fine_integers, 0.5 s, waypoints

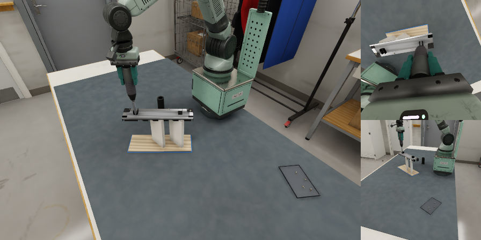R 498 8 1112, 0 0 -100, 84 -54 0, 37. Camera 703 676 1482, -42 -64 -65, -84 55 0
49850,843,111158,-27572,-14977,0,3659

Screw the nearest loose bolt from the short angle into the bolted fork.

49743,824,110900,-27615,-15004,2,64
